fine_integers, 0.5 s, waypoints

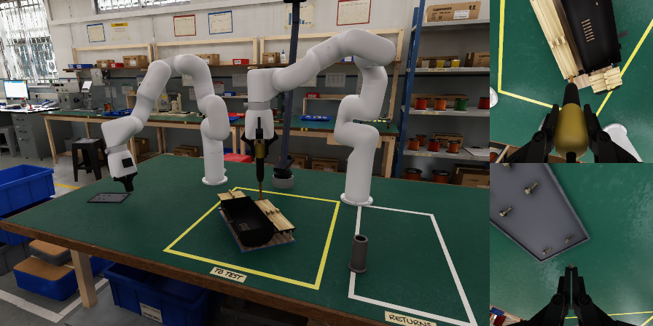R 372 -579 58, 6 25 -97, -97 24 0, 2. L 293 -10 244, 0 2 -100, 34 -94 -2, 35. Camera 1280 342 530, -88 -37 -30, -38 92 -2
37232,-57850,5776,-18013,23069,2384,186,29349,-1003,24388,-30790,-5341,25,3466

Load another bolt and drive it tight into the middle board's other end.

36350,-53926,6001,-26040,14712,3396,0,29338,-906,24067,-30806,-5338,-9,0
